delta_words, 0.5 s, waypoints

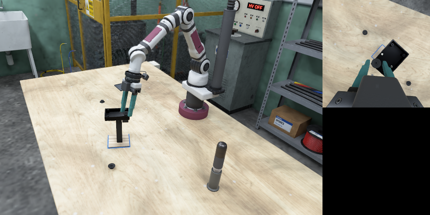R -118 552 900, -17 97 -19, -73 1 69, 38. Camera 728, 3 50 86, 100 -6 0

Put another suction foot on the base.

R left 10 up 23 near 28 tipaway 1 ccw 1 tipright 1 open 8
